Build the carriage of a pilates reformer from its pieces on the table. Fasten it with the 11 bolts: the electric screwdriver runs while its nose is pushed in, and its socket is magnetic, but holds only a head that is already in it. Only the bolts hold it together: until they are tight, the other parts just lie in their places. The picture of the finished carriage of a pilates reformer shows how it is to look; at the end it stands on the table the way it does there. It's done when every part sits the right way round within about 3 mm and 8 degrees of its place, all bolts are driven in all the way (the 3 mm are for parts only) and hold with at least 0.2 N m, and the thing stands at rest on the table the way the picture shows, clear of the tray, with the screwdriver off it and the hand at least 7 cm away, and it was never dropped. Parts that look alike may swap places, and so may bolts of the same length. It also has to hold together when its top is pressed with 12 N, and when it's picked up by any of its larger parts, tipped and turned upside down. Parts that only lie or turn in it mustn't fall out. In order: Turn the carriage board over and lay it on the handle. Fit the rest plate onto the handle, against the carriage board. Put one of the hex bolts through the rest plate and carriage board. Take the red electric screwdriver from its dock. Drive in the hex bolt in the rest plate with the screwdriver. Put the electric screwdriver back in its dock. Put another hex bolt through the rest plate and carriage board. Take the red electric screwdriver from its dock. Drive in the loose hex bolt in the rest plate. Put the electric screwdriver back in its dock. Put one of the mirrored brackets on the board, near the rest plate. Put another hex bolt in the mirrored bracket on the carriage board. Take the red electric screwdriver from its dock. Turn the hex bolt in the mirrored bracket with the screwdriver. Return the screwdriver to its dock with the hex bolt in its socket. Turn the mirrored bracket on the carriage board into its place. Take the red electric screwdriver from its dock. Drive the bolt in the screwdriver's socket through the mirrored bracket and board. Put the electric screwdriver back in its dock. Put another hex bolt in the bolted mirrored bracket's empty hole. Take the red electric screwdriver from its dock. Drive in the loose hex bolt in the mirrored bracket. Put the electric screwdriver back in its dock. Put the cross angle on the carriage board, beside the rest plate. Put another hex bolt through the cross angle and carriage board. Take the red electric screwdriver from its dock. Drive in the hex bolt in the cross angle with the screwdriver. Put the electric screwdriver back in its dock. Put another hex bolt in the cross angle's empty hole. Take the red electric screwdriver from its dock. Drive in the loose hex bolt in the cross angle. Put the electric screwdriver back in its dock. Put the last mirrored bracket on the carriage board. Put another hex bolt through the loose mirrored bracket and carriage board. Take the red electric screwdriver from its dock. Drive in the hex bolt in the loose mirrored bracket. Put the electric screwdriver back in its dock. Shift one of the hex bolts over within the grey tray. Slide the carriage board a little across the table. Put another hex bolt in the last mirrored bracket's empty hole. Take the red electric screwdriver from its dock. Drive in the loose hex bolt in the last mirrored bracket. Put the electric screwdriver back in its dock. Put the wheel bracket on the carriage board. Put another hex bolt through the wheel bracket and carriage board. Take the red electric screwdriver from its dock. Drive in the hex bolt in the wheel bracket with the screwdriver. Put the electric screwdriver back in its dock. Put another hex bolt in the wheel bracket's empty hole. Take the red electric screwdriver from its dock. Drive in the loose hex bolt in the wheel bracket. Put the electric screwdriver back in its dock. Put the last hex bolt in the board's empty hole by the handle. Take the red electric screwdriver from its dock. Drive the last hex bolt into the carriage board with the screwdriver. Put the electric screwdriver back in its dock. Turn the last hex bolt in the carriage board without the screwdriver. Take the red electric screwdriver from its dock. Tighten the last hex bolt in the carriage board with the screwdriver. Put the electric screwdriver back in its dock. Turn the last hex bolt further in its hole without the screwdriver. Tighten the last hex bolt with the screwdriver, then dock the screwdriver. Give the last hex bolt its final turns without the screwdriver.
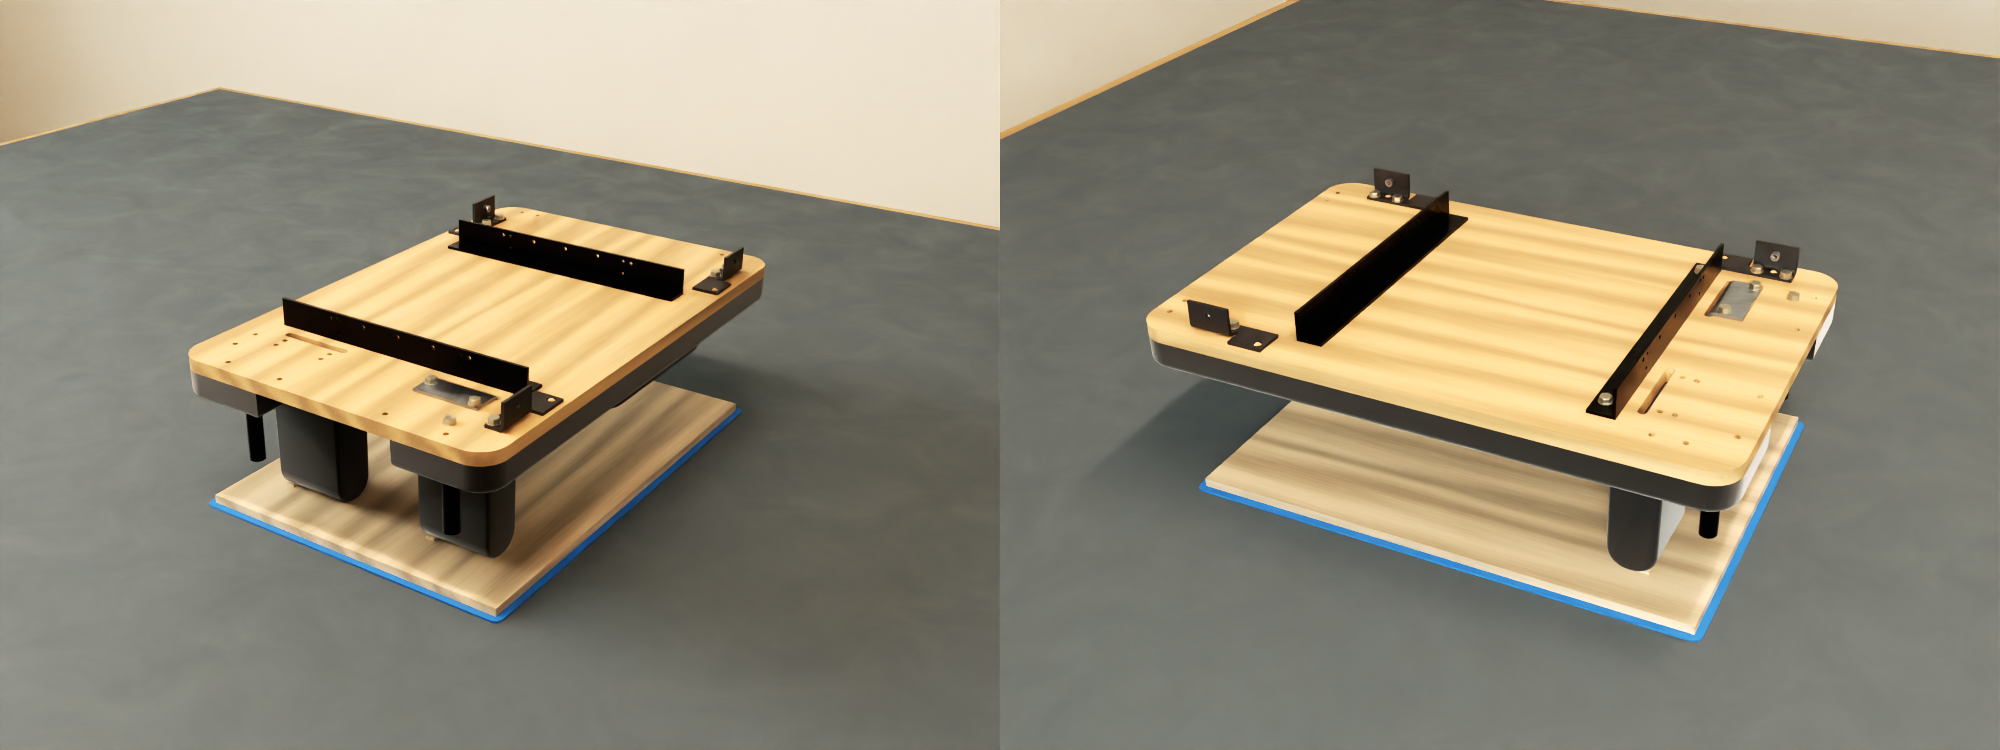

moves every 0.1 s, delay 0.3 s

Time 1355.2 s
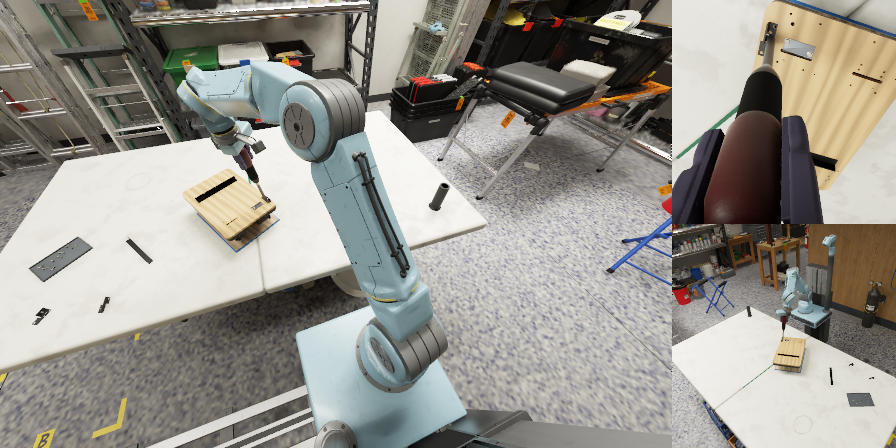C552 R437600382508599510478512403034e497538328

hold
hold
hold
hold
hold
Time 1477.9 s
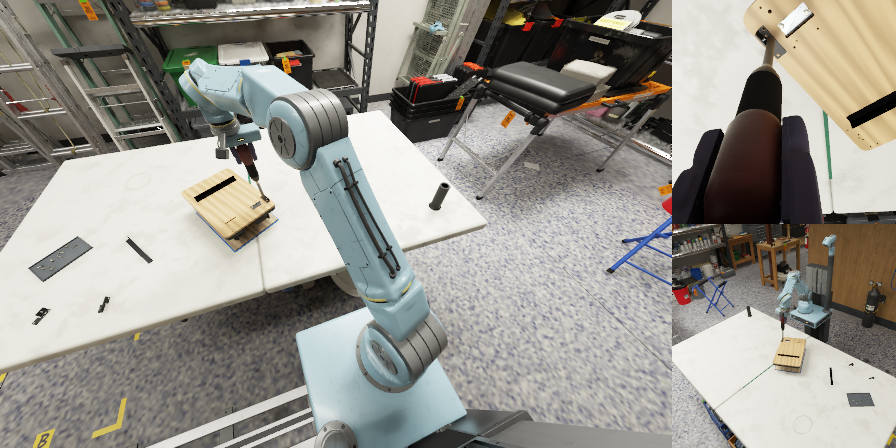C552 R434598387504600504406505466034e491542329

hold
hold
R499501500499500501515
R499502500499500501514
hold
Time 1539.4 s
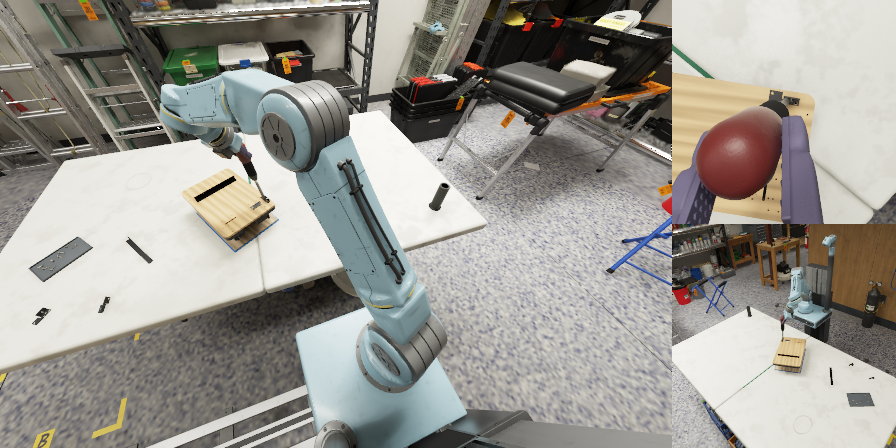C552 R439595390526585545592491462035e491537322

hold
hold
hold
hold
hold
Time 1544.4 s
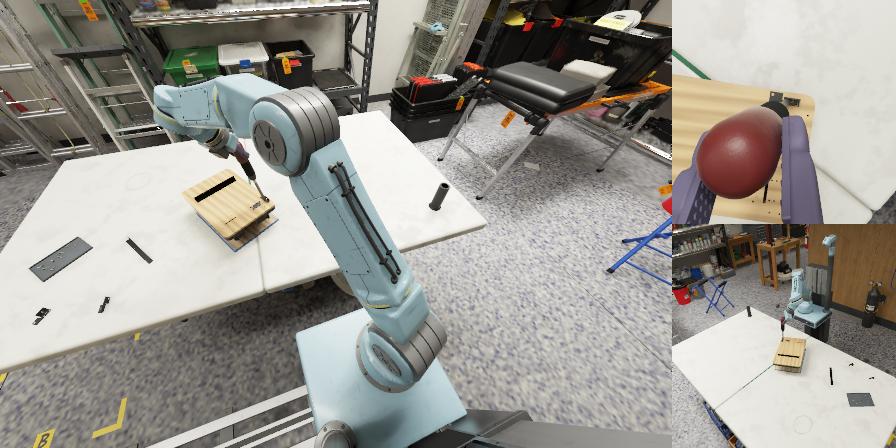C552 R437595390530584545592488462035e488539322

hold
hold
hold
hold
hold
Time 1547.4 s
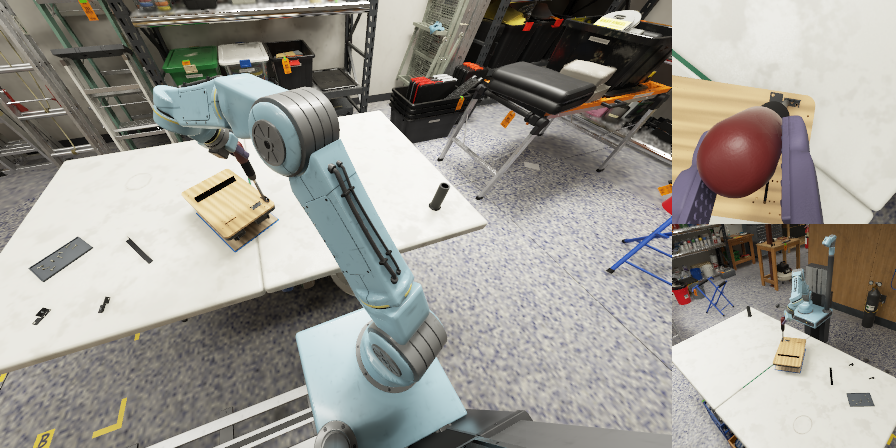C552 R437595390530584545592488462035e488539322

hold
hold
hold
hold
hold
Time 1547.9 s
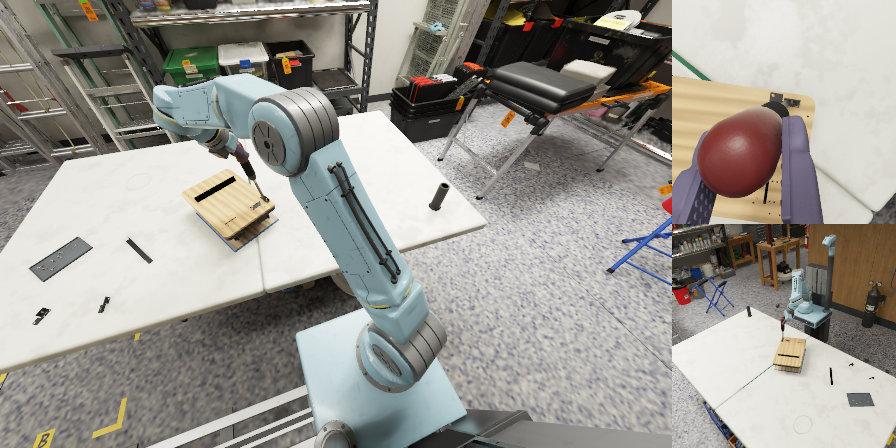C552 R437595390530584545592488462034e488539322

R497501499
R495501499498499498500
R494502499498499497500
R494502499498500497500
R495502499498500497500
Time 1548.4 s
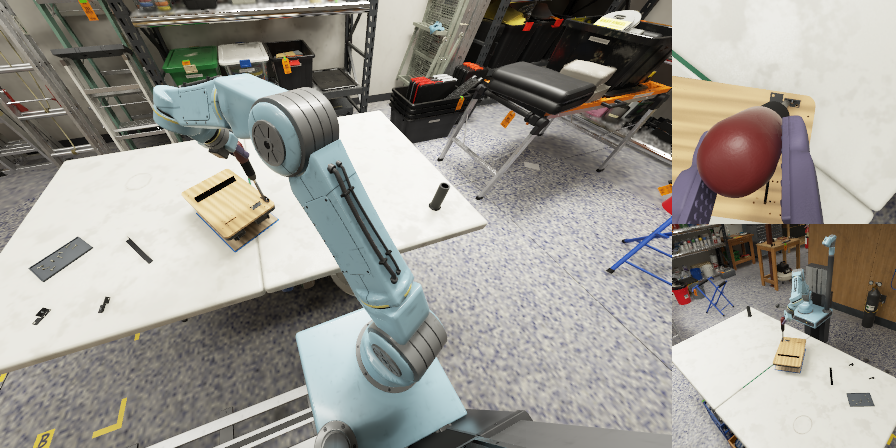C552 R437595391530584545591488461034e487539322

R495502499
hold
hold
hold
hold
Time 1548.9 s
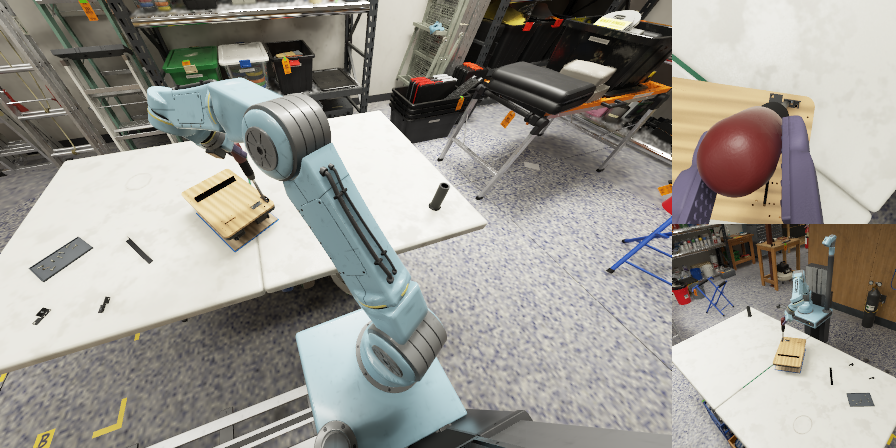C552 R435595391533583545591484461035e485541322

hold
hold
hold
hold
hold
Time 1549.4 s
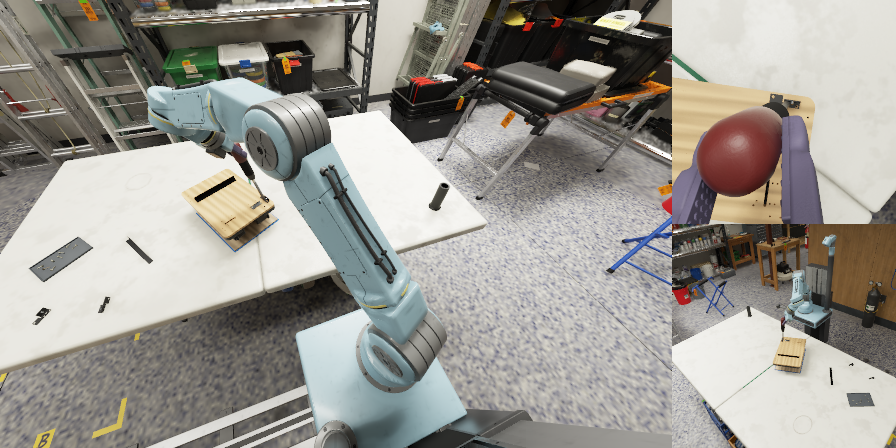C552 R435595391533583545591485461034e485541322

hold
hold
hold
hold
hold
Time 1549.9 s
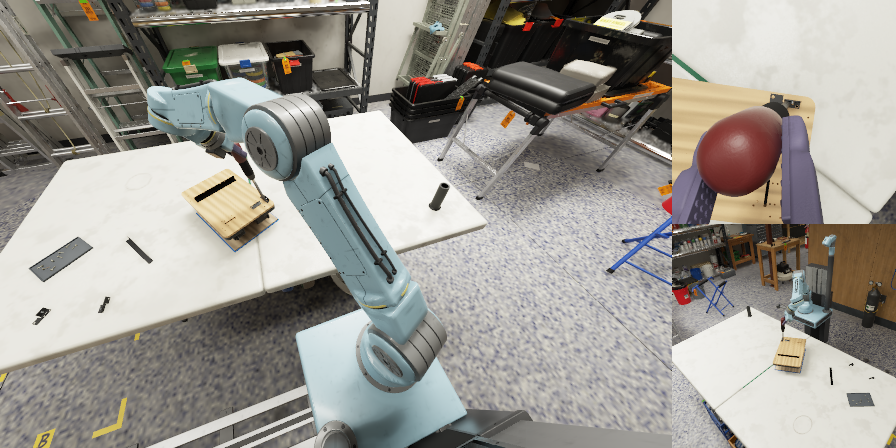C552 R435595391533583545591485461034e485541322

hold
hold
hold
hold
hold
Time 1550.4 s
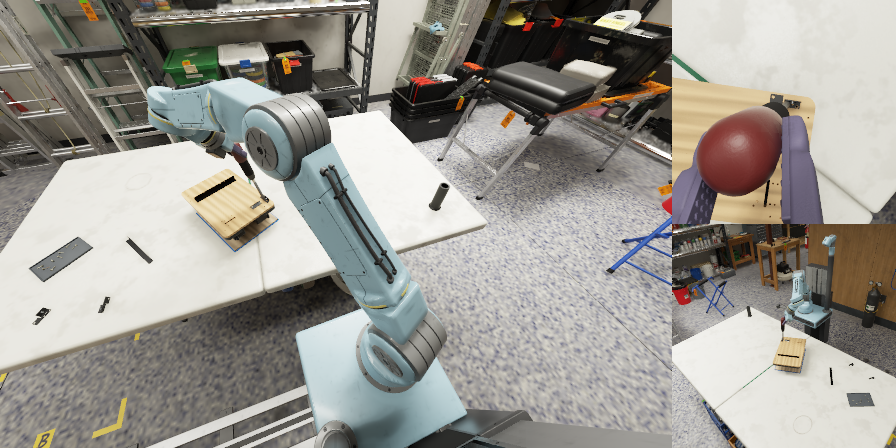C552 R435595391533583546591485461034e485541322

hold
hold
hold
hold
hold
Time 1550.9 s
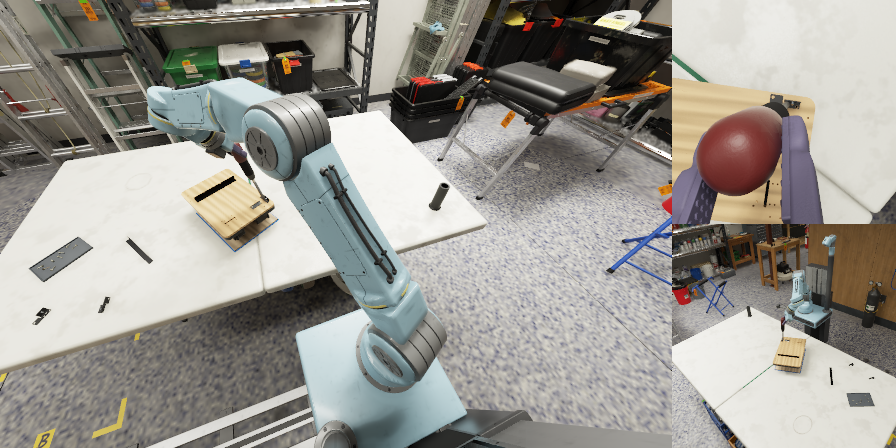C552 R435595391533582546591485461034e485541322

hold
hold
hold
hold
hold
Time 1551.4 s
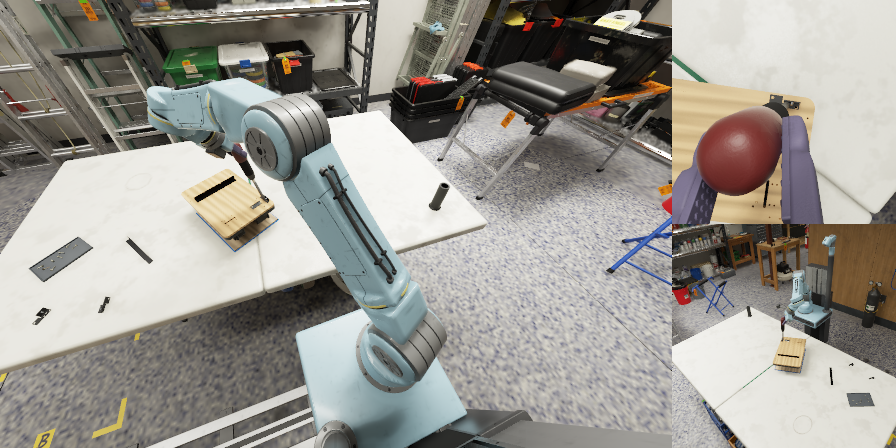C552 R435595391534582546591484461034e484541322

hold
hold
hold
hold
hold
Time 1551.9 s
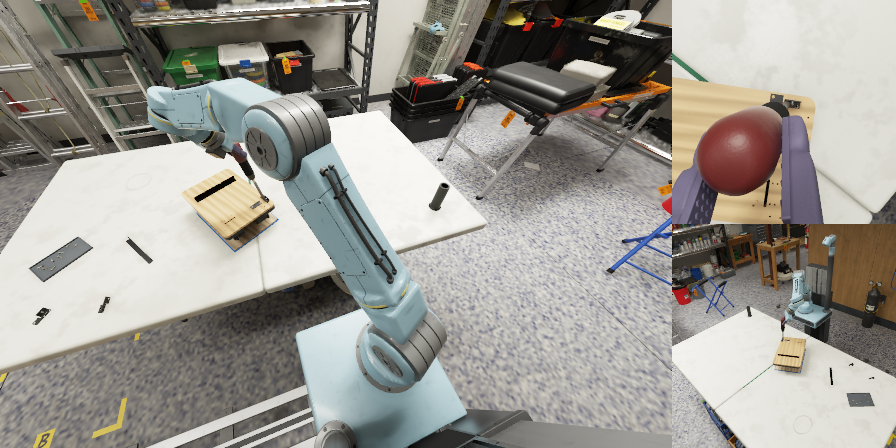C552 R435595391533583546591485461034e485541322

hold
hold
hold
hold
hold
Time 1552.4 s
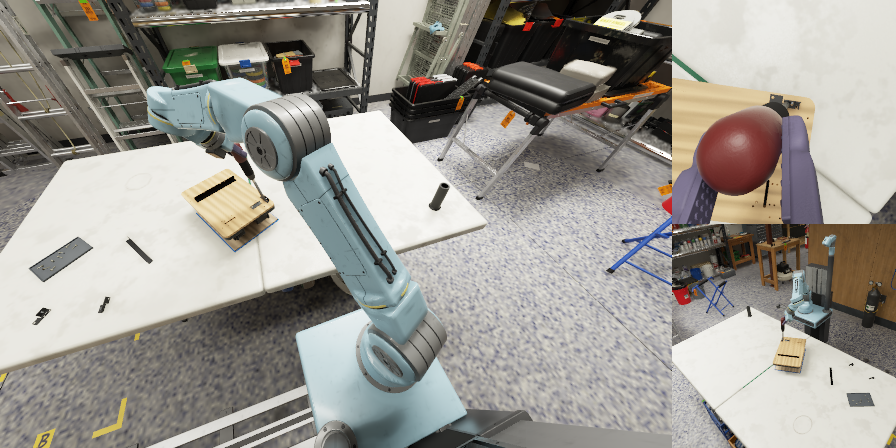C552 R435595391533582546591485461034e484541322

hold
hold
hold
hold
hold
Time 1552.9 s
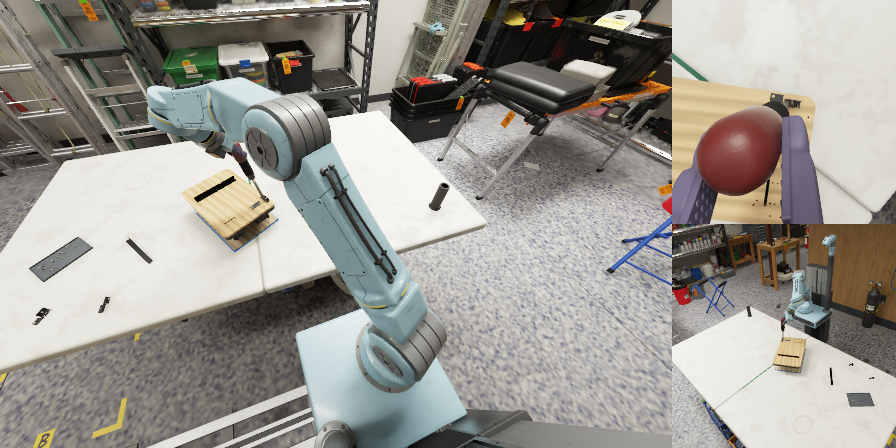C552 R435595391533583546591485461034e485541322

hold
hold
hold
hold
hold
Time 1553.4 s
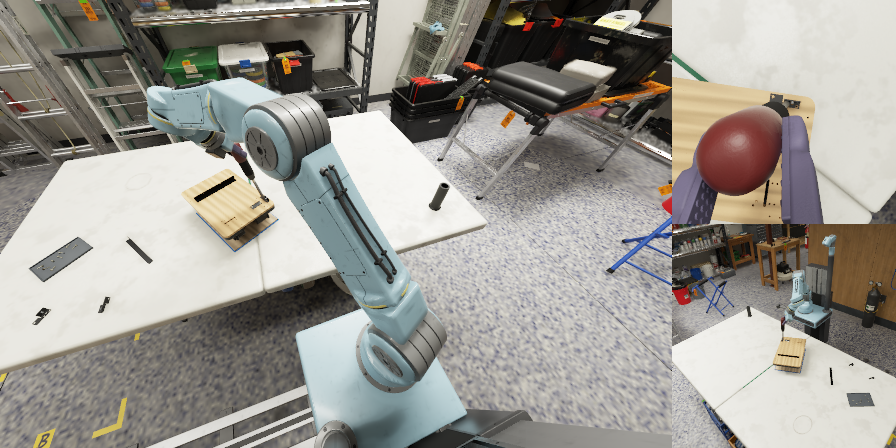C552 R435595391533583546591485461034e485541322

R505504499498499504500
R515504498499499509500
R513503498499500508500
hold
R491503501498500495500
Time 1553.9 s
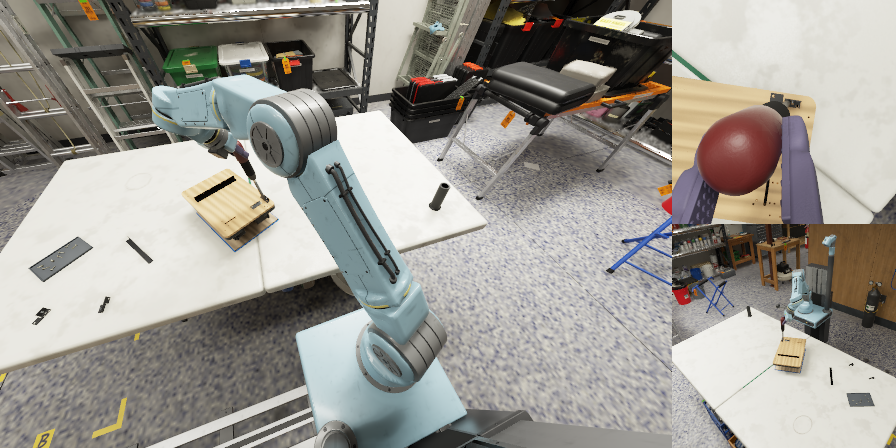C552 R438595391529584546592489462034e487540322

R481502503497500490500
R483503503497500491500
hold
R506502499500499504500
R516503499500499510500
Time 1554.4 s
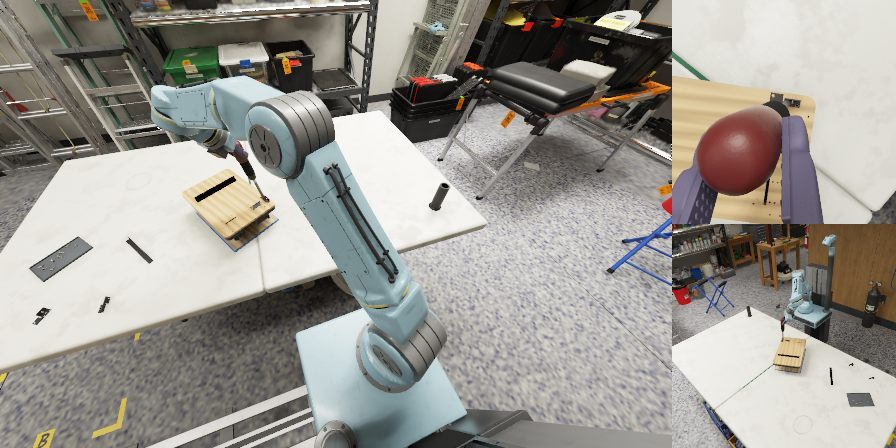C552 R435595391533583544591484461034e486541323

R514502498500499509500
hold
R491502501499500495500
R481502503498500489500
R483503502498500491500
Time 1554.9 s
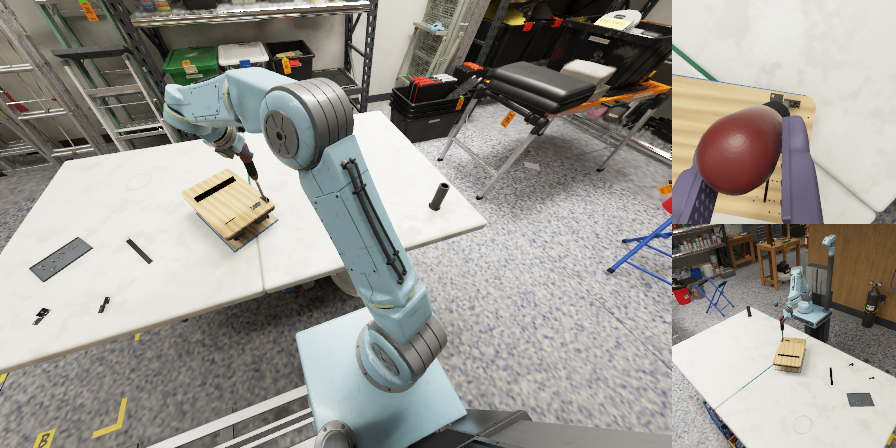C552 R440595391525585546592494462034e492536322

hold
R506501499499499504500
R515501497500499510500
R514500496500500509500
R504500498
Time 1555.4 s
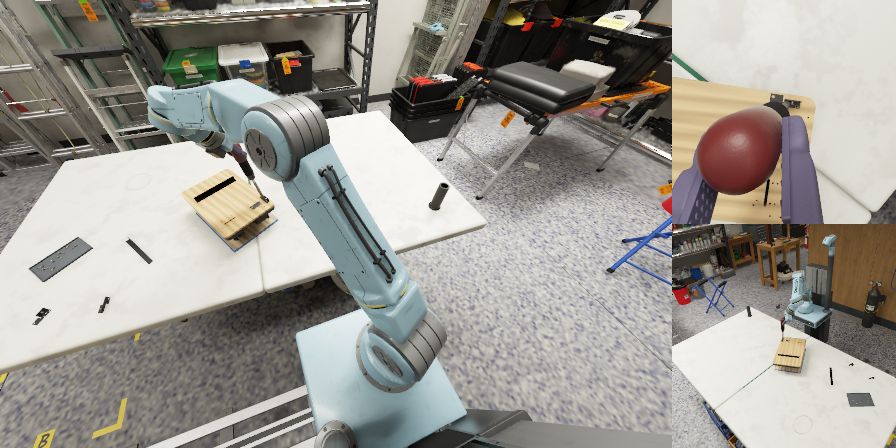C552 R435595391533583545591485462034e484542323

R491500500498500495500
R482500501497500490500
R484501501498500491500
hold
R506501499499499504500
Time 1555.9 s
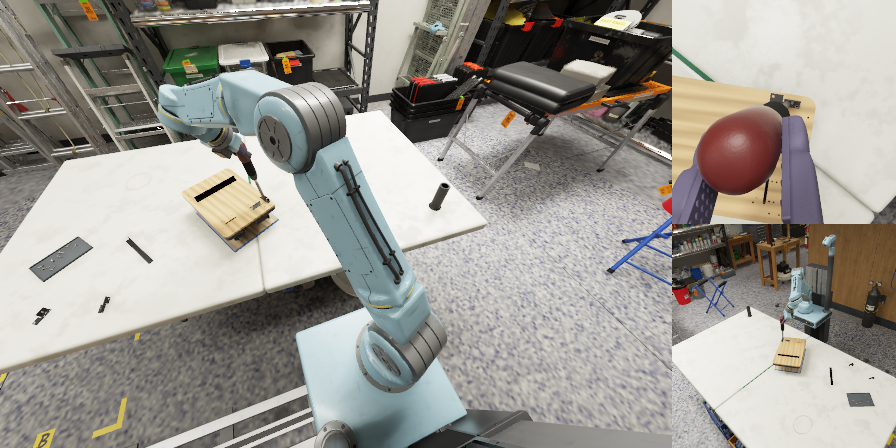C552 R437595391530584545592488462034e490538322

R515501498500499510500
R514501497500499509500
hold
R492502500498500495500
R483502501497500490500
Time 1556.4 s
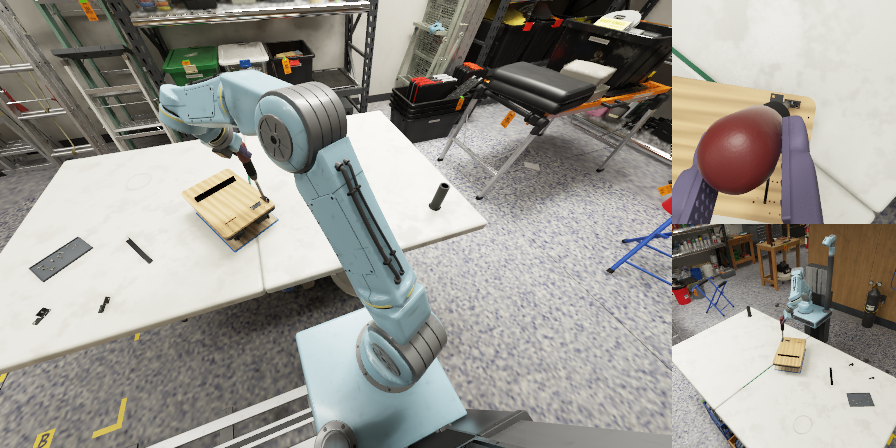C552 R439595391525585546592493462034e490538322

R485503501497501491500
hold
R506502499499499503500e513494503
R515502498500499510500
R515501498500499509500
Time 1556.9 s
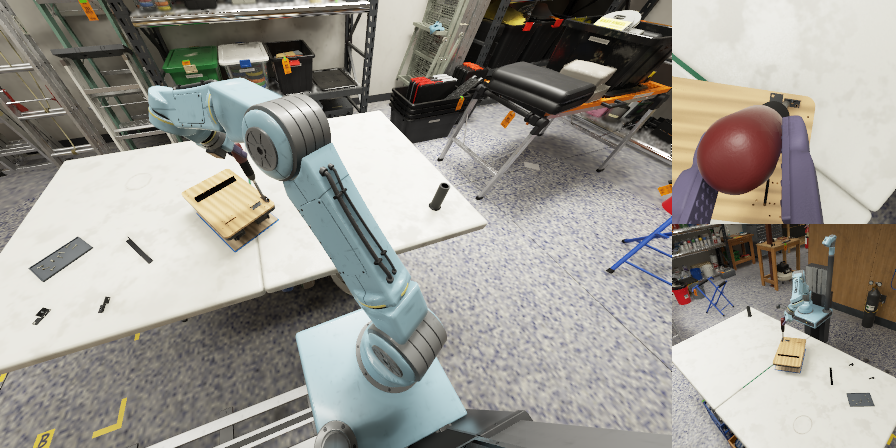C552 R435595391533583545591484461034e484542323

R505502499499500503500
R492503501498501495500
R483503501497501489500
R485503500497500491500
hold
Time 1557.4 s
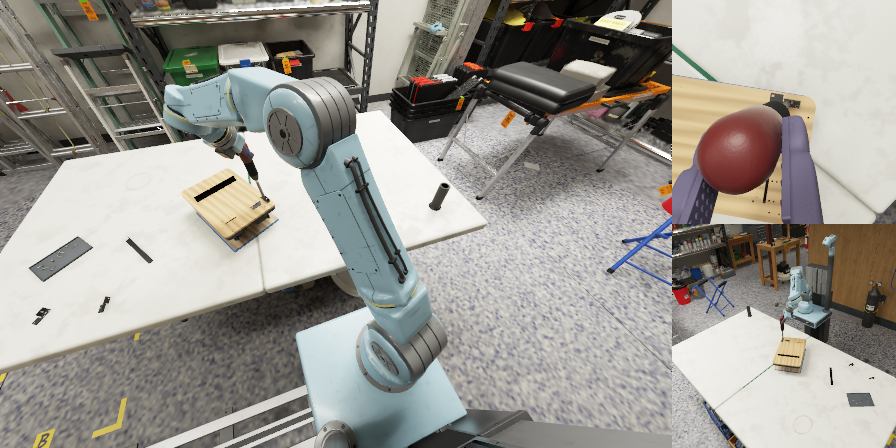C552 R440595391526585546592493462034e493536322

R507501499499499504500
R515501498500499509500
R515499498500500509500
hold
R492501500498500494500
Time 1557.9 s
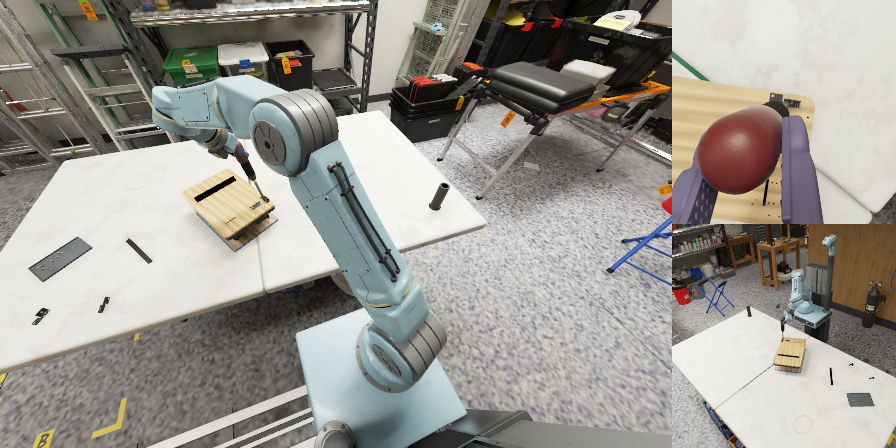C552 R438595391529584546592489462034e488540323

R483502501497500489500
R485502500497500490500
R495502499498500496500
R507501499499499504500
R515501498500499509500
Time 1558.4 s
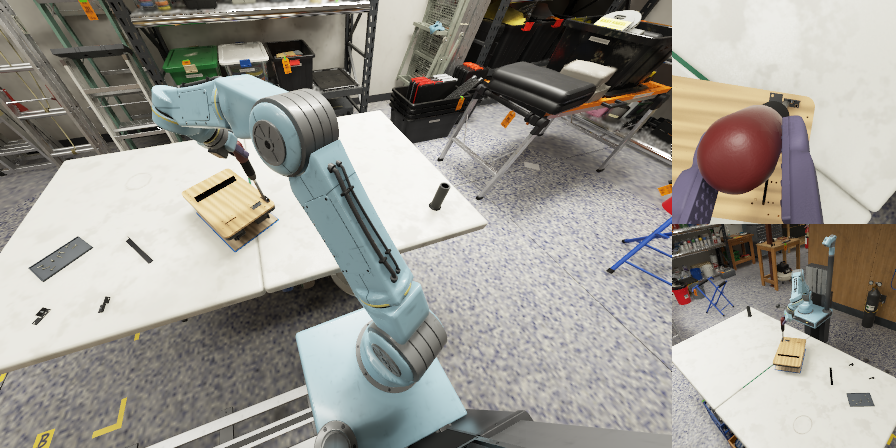C552 R436595391533583545591485462034e488540323

R513501498500500508500
hold
R492502500498500495500
R483502500497500489500
R485502500497500490500
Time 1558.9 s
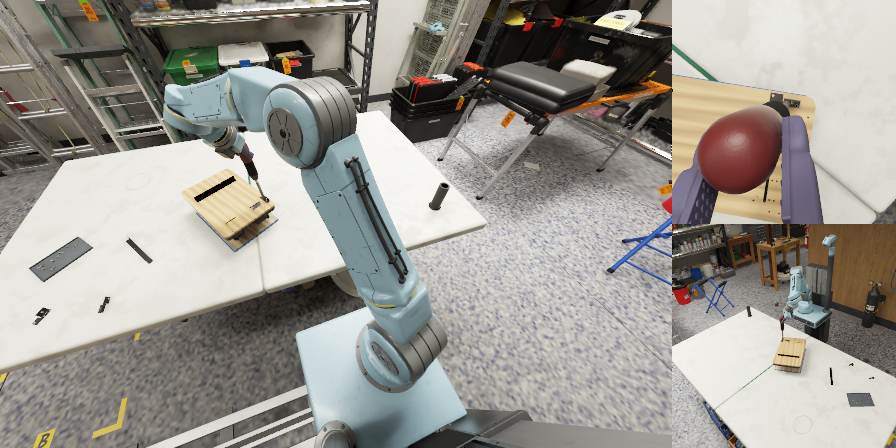C552 R440595390524585546592494462034e493536322

R494502499498500496500
R507501498499499503500
R516502498499499509500
R515501497499500508500
hold
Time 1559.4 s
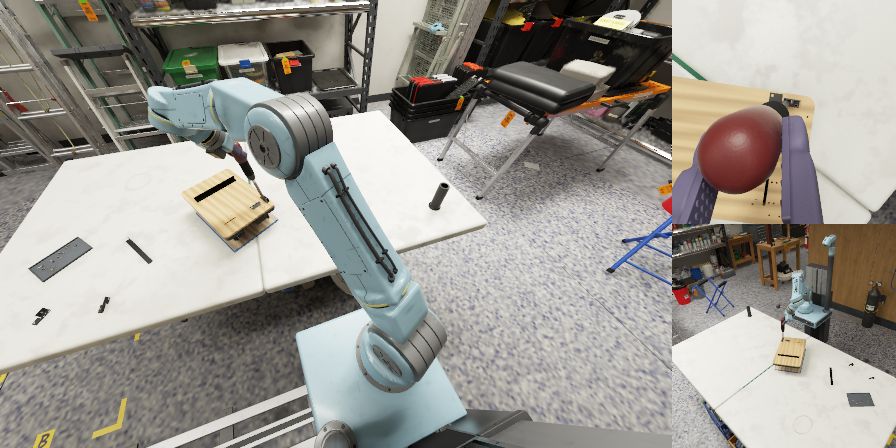C552 R436595391532583545591486462034e485541323

R492502501498500494500
R482501503497500488500
R485502502497501490500
hold
R506501498499499504500
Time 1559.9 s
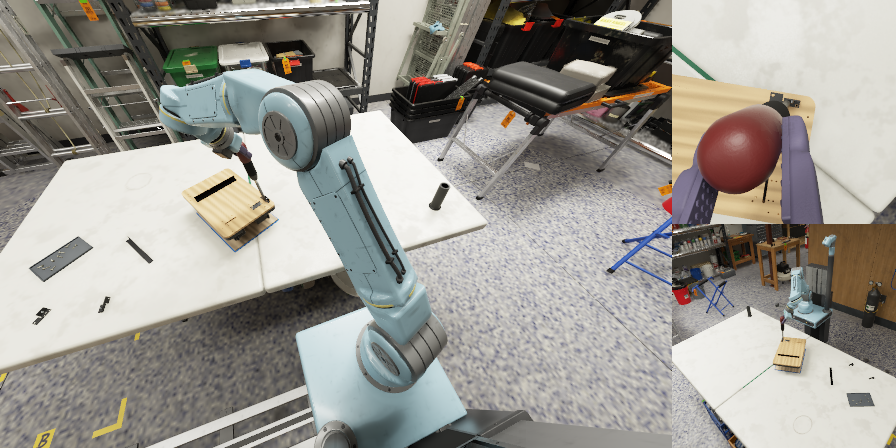C552 R438595390529584546592489463034e491537322

R515502497500499509500
R514501497500500508500
hold
R492502501497500494500
R482502502497500489500
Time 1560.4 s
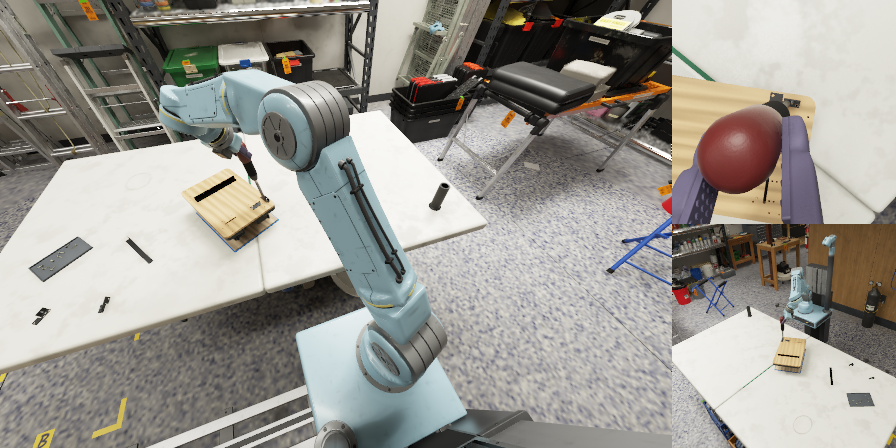C552 R440595390525585546592494462034e491537322

R484503502497500490500
hold
R504502499499499503500
R511502498500499507500
R511501498500500506500
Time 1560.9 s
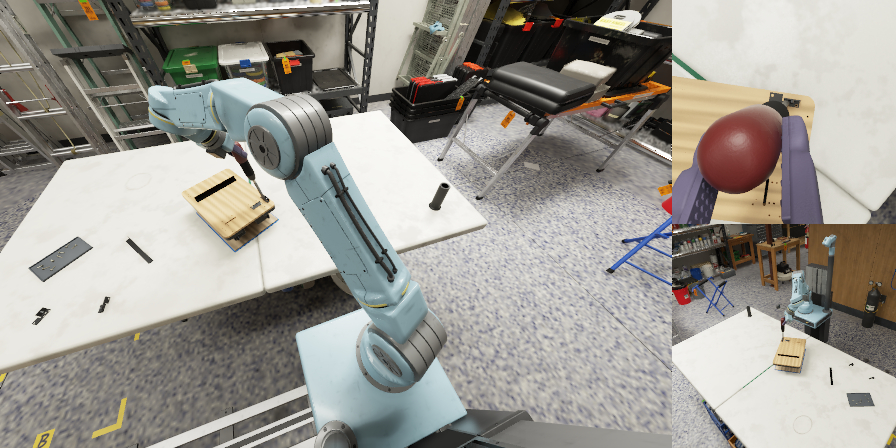C552 R435595391533583544591484461034e485542323

hold
hold
hold
hold
hold
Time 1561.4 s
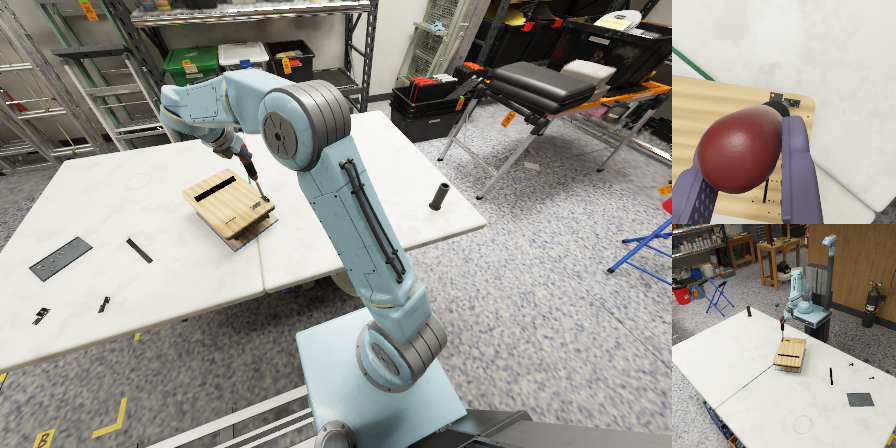C552 R439595390527585546592492462034e492537322

hold
hold
hold
hold
hold
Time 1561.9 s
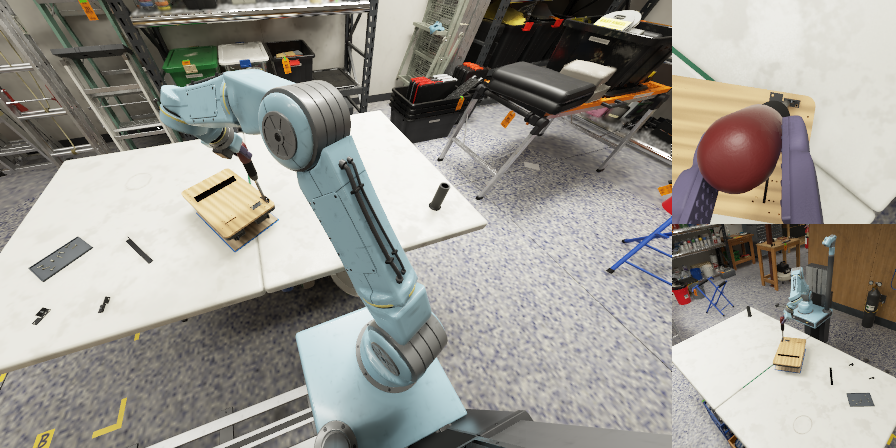C552 R439595390527585546592492462034e491537322

hold
hold
hold
hold
hold
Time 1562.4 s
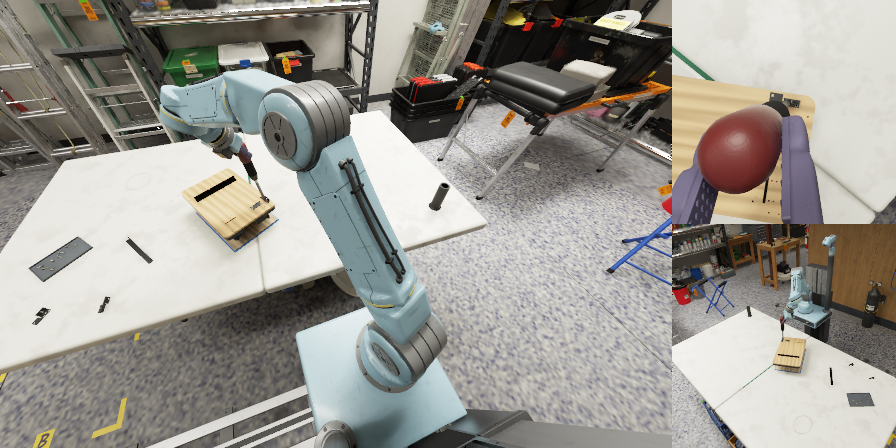C552 R439595390527585546592492462034e491537322

hold
hold
hold
hold
hold
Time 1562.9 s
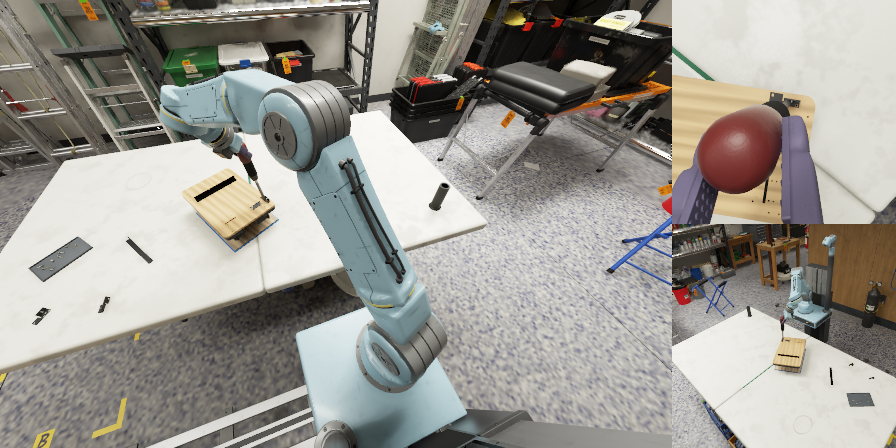C552 R439595390527585546592492462034e491537322

hold
hold
hold
hold
R500501500499500500500
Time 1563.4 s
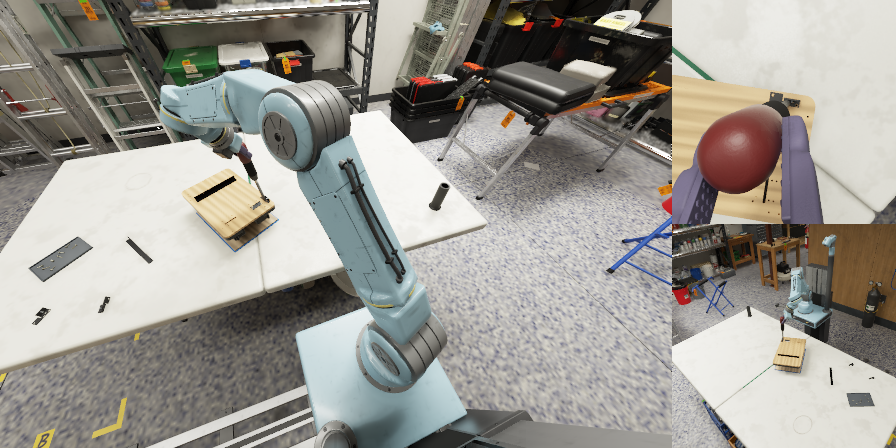C552 R439595390527585546592492462034e491537322

hold
hold
hold
hold
hold
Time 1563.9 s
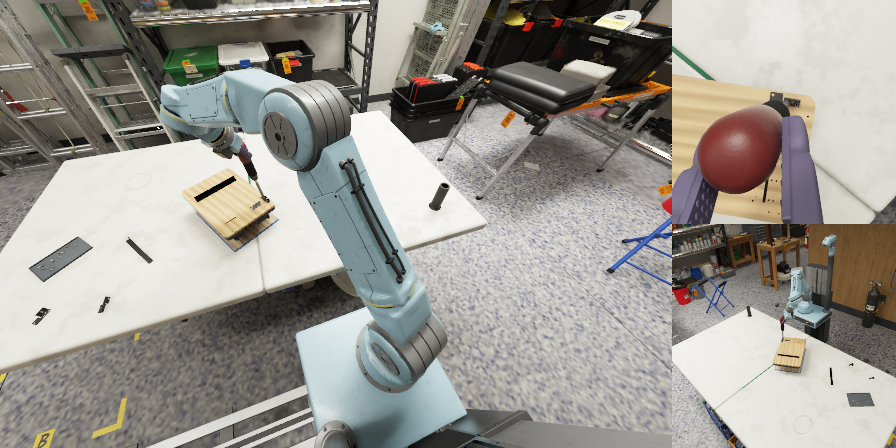C552 R439595390526585546592492462034e492537322

hold
hold
hold
hold
hold
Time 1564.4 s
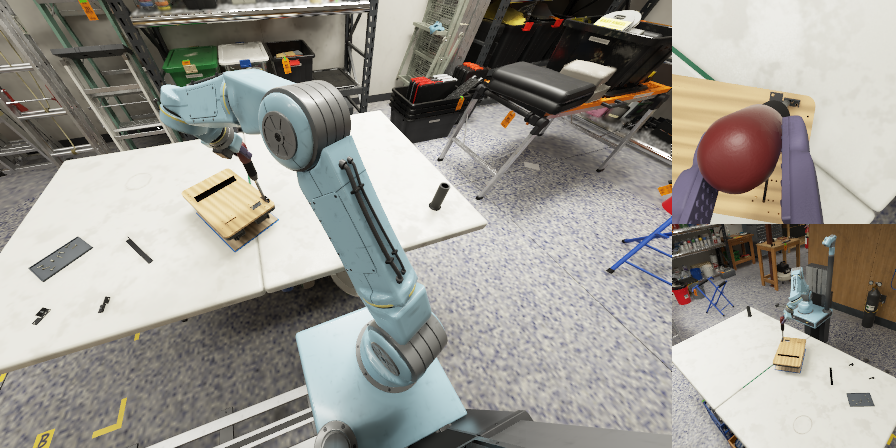C552 R439595390527585546592492462034e492537322

hold
hold
hold
hold
hold
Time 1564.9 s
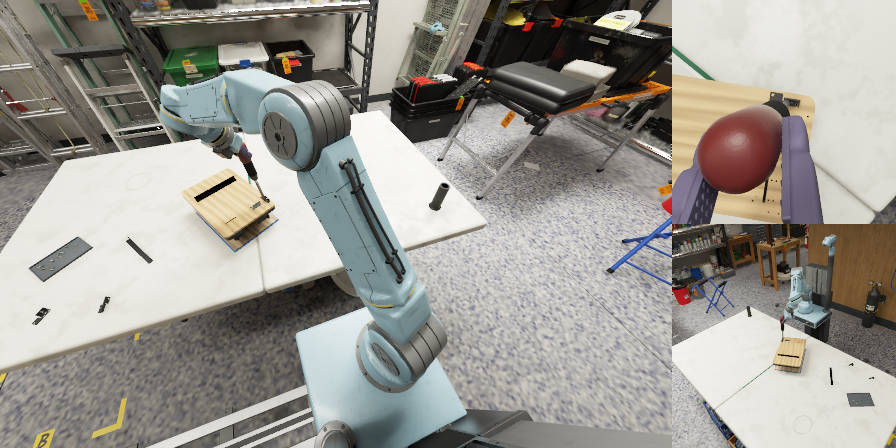C552 R439595390527585546592492462034e492537322

hold
hold
hold
hold
hold
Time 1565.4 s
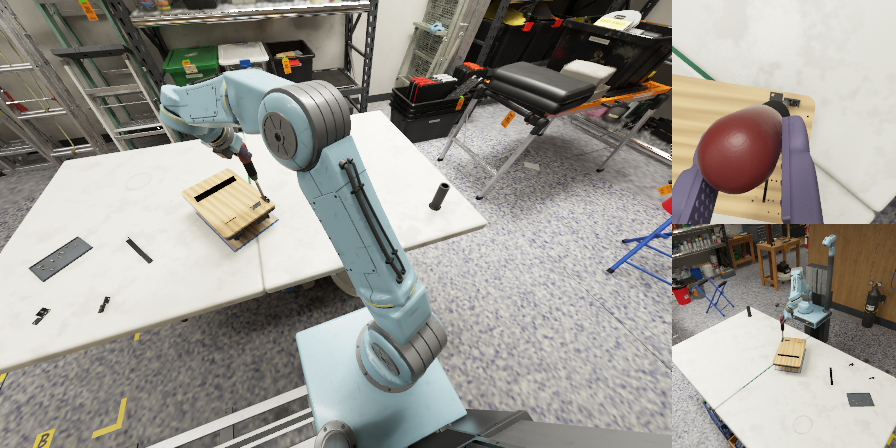C552 R439595390527585546592492462034e492537322

hold
hold
hold
hold
hold
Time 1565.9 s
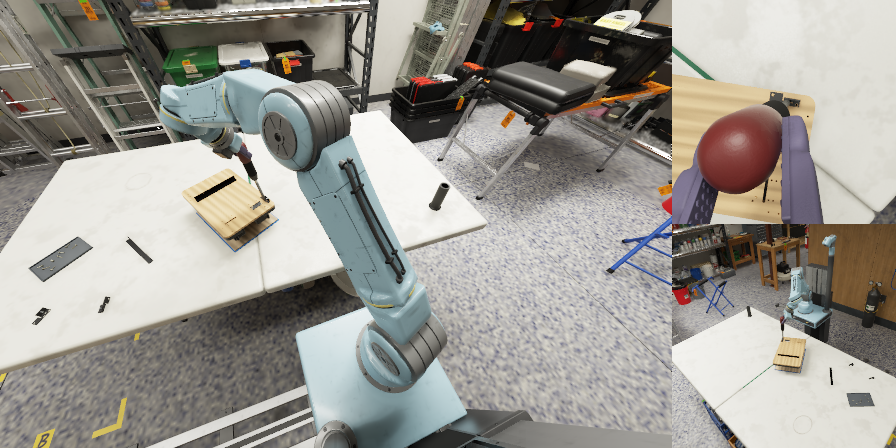C552 R439595390527585546592492462034e491537322

hold
hold
hold
hold
hold
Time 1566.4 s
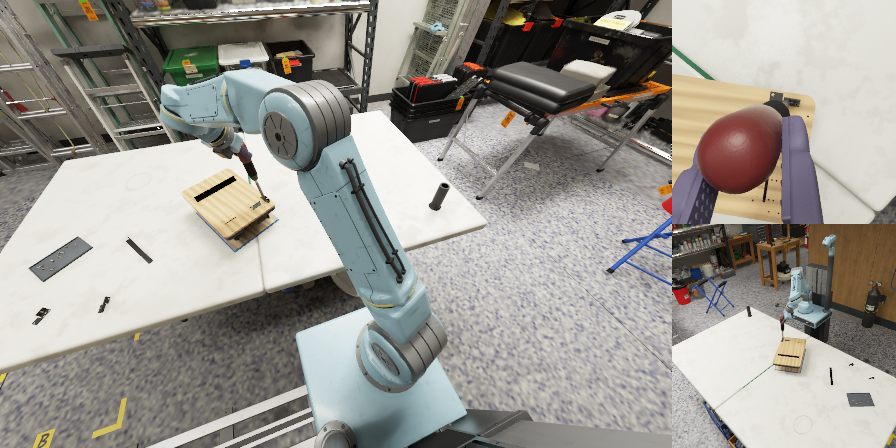C552 R439595390526585546592492462034e492537322

hold
hold
hold
hold
hold
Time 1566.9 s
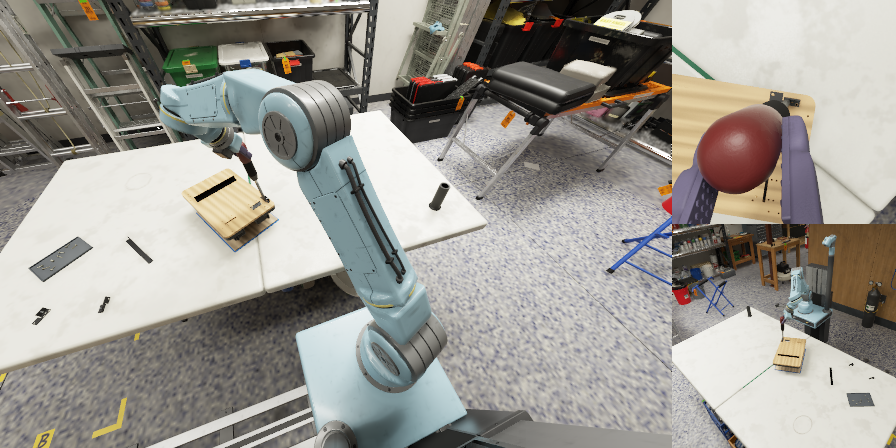C552 R439595390526585546592492462034e492537322

hold
hold
hold
hold
hold
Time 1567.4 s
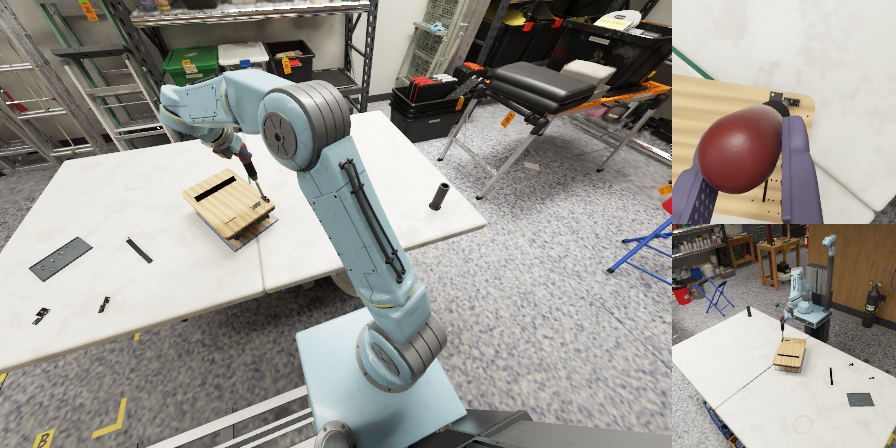C552 R439595390527585546592492462034e492537322

hold
hold
hold
hold
hold
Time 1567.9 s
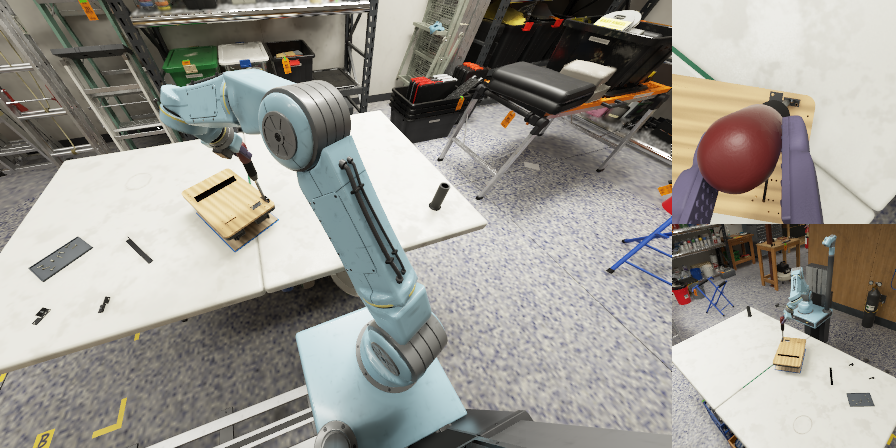C552 R439595390526585546592492462034e491537322

hold
hold
hold
hold
hold
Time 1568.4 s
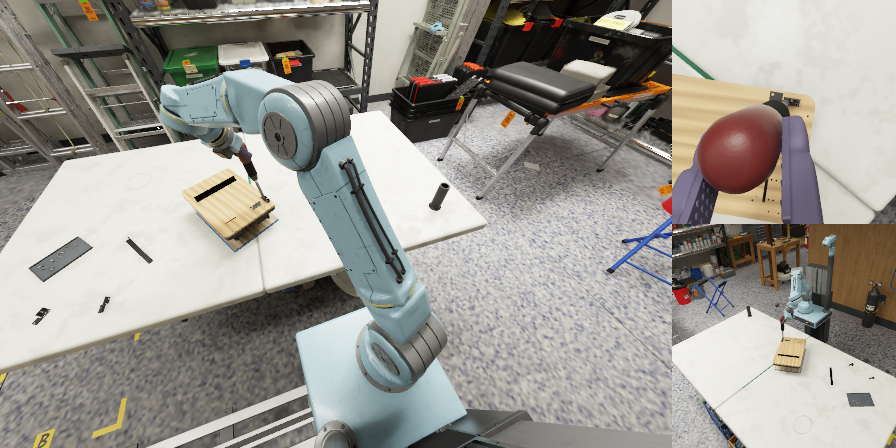C552 R439595390527585546592492462034e492537322

hold
hold
hold
hold
hold
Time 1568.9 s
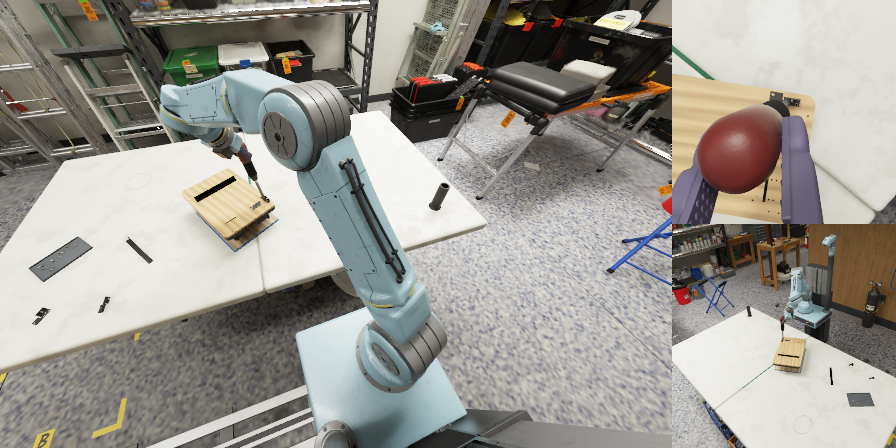C552 R439595390526585546592492462034e492537322

R498501501499500499500
R494501501499500496500
R492502501499500495500
R492502502498500494500
R492504501498500494500
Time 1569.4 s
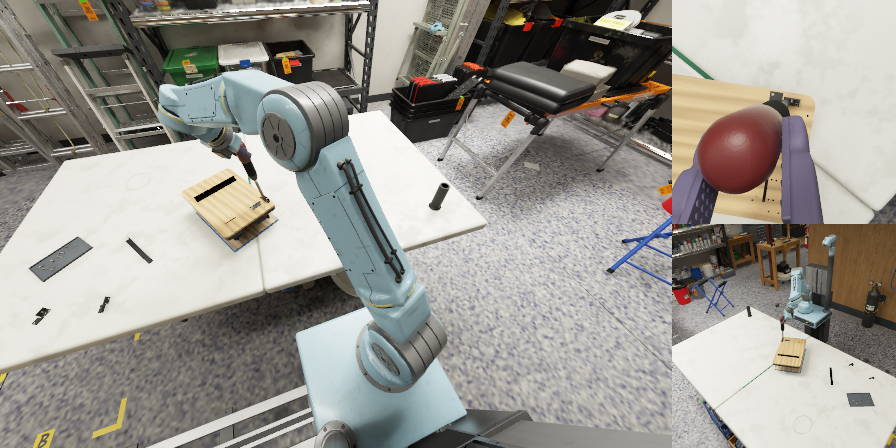C552 R438595390528585545592490462034e491538322

R492507500499500494500
R491508500499499493500
R490509501499499493500
R490509501499500493500
R489510500499499493500
